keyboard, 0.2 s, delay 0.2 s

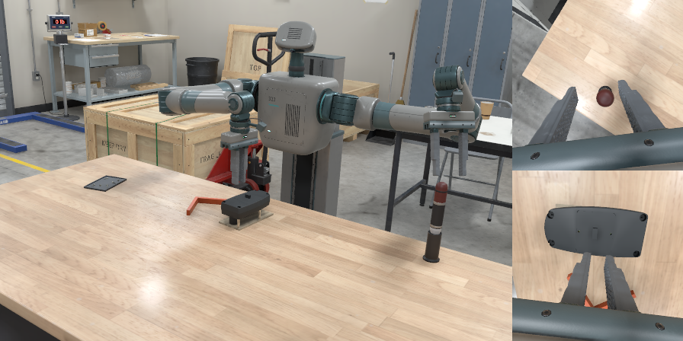R -38 596 1717, 0 100 0, -68 0 -73, 22. L 550 455 1434, 3 94 -34, -100 0 -8, 63. Camera 730, 1 31 95, 100 -3 0

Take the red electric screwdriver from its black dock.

R> a42 f4 w20 e4 z4
